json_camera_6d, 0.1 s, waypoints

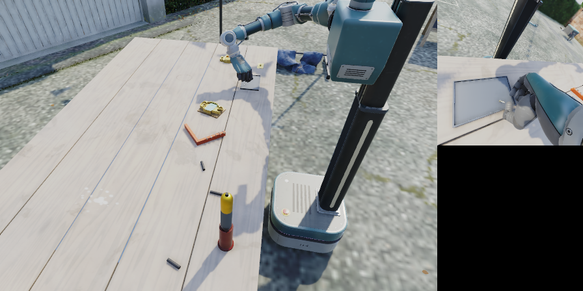R 132 -336 1441, 5 63 78, 63 58 -52, 5, tips 17 32 106, 18 62 108, 6 44 74, -9 40 66, -22 39 59. Base. Camera 1538, -1 -73 -69
{"arm": {"position": [0.132, -0.336, 1.441], "rotation": [0.776, -0.515, 0.365, 0.629, 0.582, -0.515], "gripper": 0.005, "thumb": [0.017, 0.032, 0.106], "index": [0.018, 0.062, 0.108], "middle": [0.006, 0.044, 0.074], "ring": [-0.009, 0.040, 0.066], "little": [-0.022, 0.039, 0.059]}, "base": [0.000, 0.000, 0.000]}

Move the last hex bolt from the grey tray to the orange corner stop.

{"arm": {"position": [0.128, -0.331, 1.442], "rotation": [0.637, -0.622, 0.455, 0.770, 0.496, -0.400], "gripper": 0.005, "thumb": [0.018, 0.032, 0.107], "index": [0.018, 0.062, 0.108], "middle": [0.006, 0.044, 0.074], "ring": [-0.010, 0.040, 0.066], "little": [-0.021, 0.039, 0.059]}, "base": [0.000, 0.000, 0.000]}
